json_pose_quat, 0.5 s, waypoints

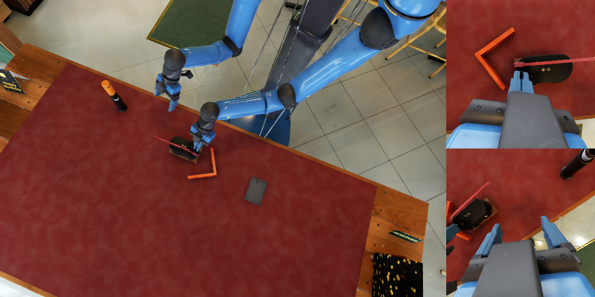R 505 -314 178, 36 -8 -93, -20 -98 0, 84. L 564 -91 101, 38 1 -92, 1 -100 -1, 6. Base. Camera 819 144 1154, -29 -13 -95, -59 80 7
{"right": {"position": [0.505, -0.314, 0.178], "rotation": [0.020, 0.977, -0.100, 0.187], "gripper": 0.084}, "left": {"position": [0.564, -0.091, 0.101], "rotation": [0.004, -0.981, -0.005, -0.194], "gripper": 0.006}, "base": [0.000, 0.000, 0.000]}

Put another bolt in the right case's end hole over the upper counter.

{"right": {"position": [0.506, -0.314, 0.179]}, "left": {"position": [0.565, -0.093, 0.099], "rotation": [0.005, -0.981, -0.005, -0.191], "gripper": 0.000}}
